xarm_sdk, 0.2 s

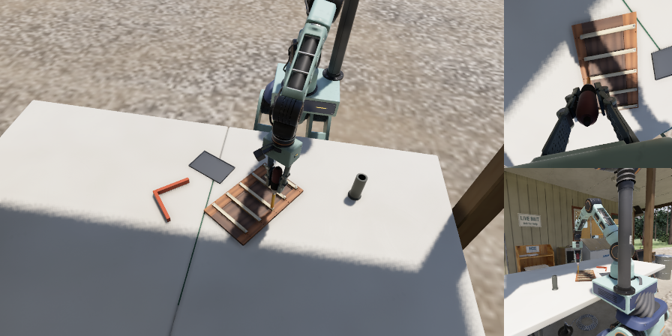R 566 -41 160, 3 -1 -100, -50 -87 -1, 30. Base. Camera 1290 -49 1035, -66 -6 -75, -15 99 5
arm.set_servo_cartesian([565.7, -40.7, 160.3, -179.6, -1.8, -29.8])
arm.set_gripper_position(186)
base.move(0.0, 0.0, 0.0)

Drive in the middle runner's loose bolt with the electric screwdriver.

arm.set_servo_cartesian([561.4, -37.5, 159.3, -179.6, -1.8, -29.7])
arm.set_gripper_position(8)
base.move(0.0, -0.1, 0.0)
